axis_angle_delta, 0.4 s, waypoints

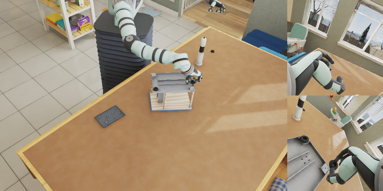R 536 -544 959, 0 0 -100, 89 47 0, 13, tips 14 20 91, 14 55 92, 5 36 58. L 599 39 1079, 0 -94 -34, -100 0 0, 29, tips 13 -11 91, 13 -67 91, 5 -37 62. Base. Camera 521 -1576 1892, -17 67 -72, 97 25 1

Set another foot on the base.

right position: 0.1 0.0 -2.6; gripper: 1.1; thumb: 0.1 0.2 0.0; index: 0.0 -0.2 -0.1; middle: 0.0 0.0 0.1
left position: 0.0 0.0 0.0; gripper: 2.8; thumb: 0.0 0.0 0.0; index: 0.0 0.0 0.0; middle: 0.0 0.0 0.0
base: 0.0 0.0 0.0
